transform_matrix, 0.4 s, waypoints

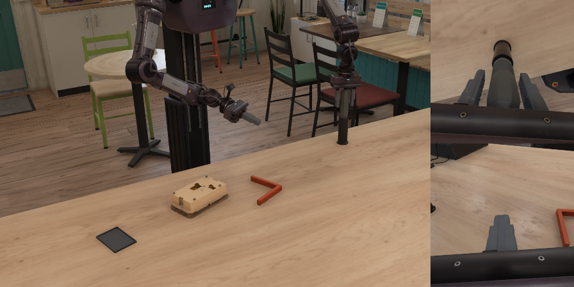R 376 -17 929, 88 33 -34, 35 -94 0, 0. L 504 350 935, 0 0 -100, -58 -81 0, 48. Base. Camera 1694 -1274 1662, -71 57 -41, 64 77 -5
right matrix: 0.321 0.346 0.881 0.376 0.119 -0.938 0.325 -0.017 0.940 0.000 -0.342 0.929; gripper: 0.000
left matrix: 0.812 -0.584 0.002 0.504 -0.584 -0.812 -0.005 0.350 0.004 0.003 -1.000 0.935; gripper: 0.048
base: 0.000 0.000 0.000

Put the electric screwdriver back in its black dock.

left matrix: 0.812 -0.584 0.002 0.504 -0.584 -0.812 -0.004 0.349 0.004 0.003 -1.000 0.983
